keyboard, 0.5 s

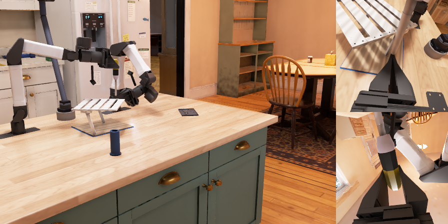R -273 254 1920, 86 12 50, -50 0 87, 27. L -271 414 1924, -67 36 -65, -70 -1 72, 1. Camera 548, 0 25 97, 100 0 0

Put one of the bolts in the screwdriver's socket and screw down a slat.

R> d1 s1 e4 x10 L> d1 x1
